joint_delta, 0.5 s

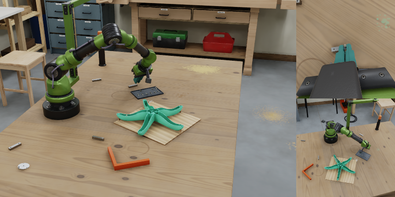R joints -1 54 51 98 -17 54 -110, 266 360 41, -43 42 -80, 70 71 0, 6. Camera 788 -1380 809, -23 87 -44, 97 25 -1

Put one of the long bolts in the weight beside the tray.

R494520490499497481500494
